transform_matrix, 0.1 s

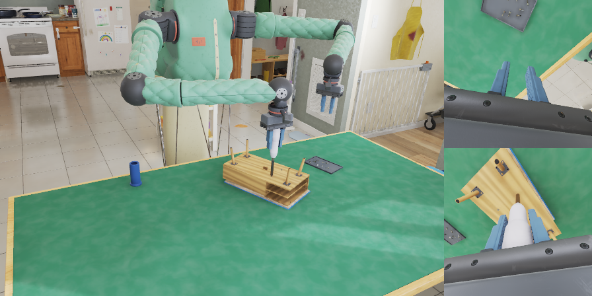R 808 -21 212, -1 0 -100, -1 -100 0, 35. L 614 398 231, 0 0 -100, -89 -45 0, 28. Base. Camera 1829 -773 766, -81 42 -42, 45 89 2
right matrix: 1.000 -0.006 -0.014 0.808 -0.006 -1.000 0.000 -0.021 -0.014 0.000 -1.000 0.212; gripper: 0.035
left matrix: 0.453 -0.891 0.004 0.614 -0.891 -0.453 -0.001 0.398 0.003 -0.003 -1.000 0.231; gripper: 0.028
base: 0.000 0.000 0.000

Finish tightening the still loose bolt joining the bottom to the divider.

right matrix: 1.000 -0.006 -0.013 0.808 -0.006 -1.000 0.000 -0.021 -0.013 0.000 -1.000 0.208; gripper: 0.000
